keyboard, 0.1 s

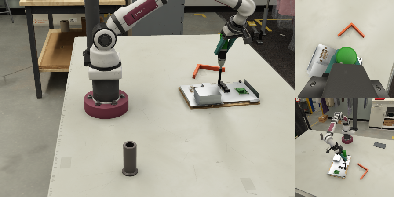R 315 569 1513, -21 87 45, 90 0 43, 33. Camera 1496, 1 47 89, 100 -2 0

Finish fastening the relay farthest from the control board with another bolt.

> f1 x9
